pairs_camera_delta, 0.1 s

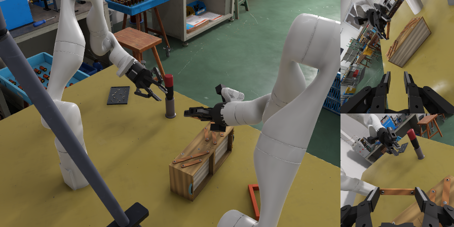R 88 8 1193, -65 4 76, 75 19 64, 73. L -42 -79 1359, 73 65 -22, -62 76 20, 30. Camera 945, -4 -80 -60

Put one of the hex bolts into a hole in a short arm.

R: position x=-3 y=+11 z=-4 rotation rx=-5.4 ry=+4.4 rz=-7.1 grip=-6 | L: position x=-29 y=-8 z=+41 rotation rx=+7.5 ry=-4.0 rz=+4.9 grip=+1
